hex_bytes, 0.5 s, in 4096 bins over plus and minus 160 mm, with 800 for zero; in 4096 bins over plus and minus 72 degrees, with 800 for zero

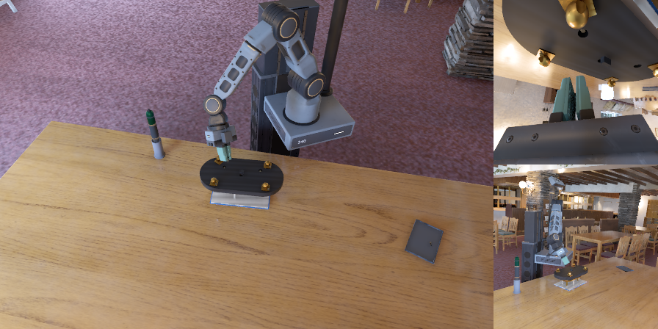R -66 913 884, 18 83 -53, 81 18 56, 6. Base. Camera 1088, 1 73 68, 100 -1 0

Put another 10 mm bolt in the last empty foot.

C419366F58F7784AB3F5C800800800
